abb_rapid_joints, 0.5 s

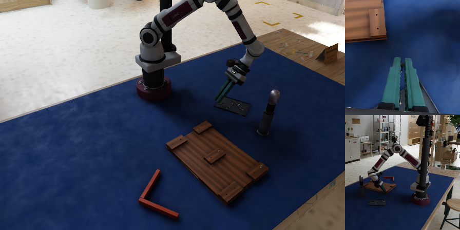R joints -41 45 97 -48 82 -50, 303 140 82, -8 -59 -80, -99 12 1, 6. Camera 923 -510 741, -63 42 -65, 55 83 1
MoveAbsJ [-41.3,45.2,97.1,-48.2,81.8,-49.6], vmax, fine, tool0;
g_MoveTo 6.0;

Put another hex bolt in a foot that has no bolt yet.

MoveAbsJ [-43.7,53.7,95.5,-68.4,92.3,-51.6], vmax, fine, tool0;
g_MoveTo 0.0;
